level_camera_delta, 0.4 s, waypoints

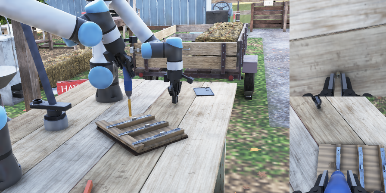R -79 280 1247, 34 91 24, 58 0 -82, 32. L 129 487 1524, 0 100 0, -47 0 -88, 10. Camera 524, -1 30 96, 100 5 0

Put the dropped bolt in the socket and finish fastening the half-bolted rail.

R500499500500500500468 L503516499500500499500
